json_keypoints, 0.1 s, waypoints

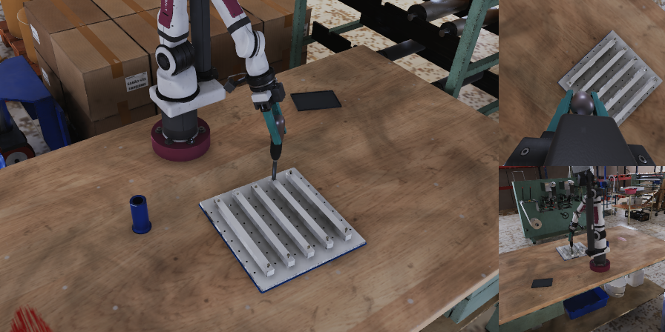R 306 115 183, 27 21 -94, 59 -81 -1, 34. Camera 1101 -553 968, -61 45 -65, 57 82 3
{"arm": {"points": [273.0, 90.4, 295.7, 289.7, 137.0, 183.1, 321.8, 93.4, 182.8]}}

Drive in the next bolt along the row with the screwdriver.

{"arm": {"points": [272.7, 90.5, 295.1, 299.7, 123.3, 182.4, 311.6, 107.2, 182.3]}}
